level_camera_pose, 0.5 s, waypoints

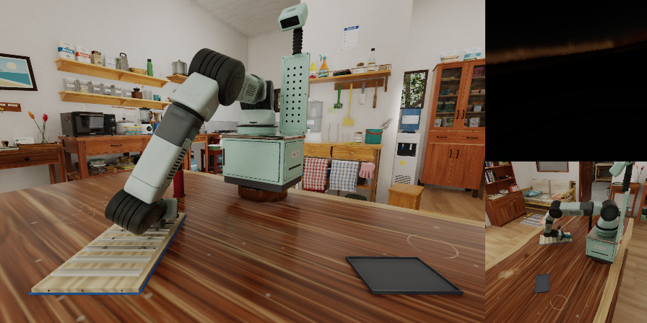R -212 238 612, -1 33 94, -100 0 -1, 6. Camera 270, 0 16 99, 100 -1 0
R447559403499533594400500499006

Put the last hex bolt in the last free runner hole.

R447560403499533594400500499004
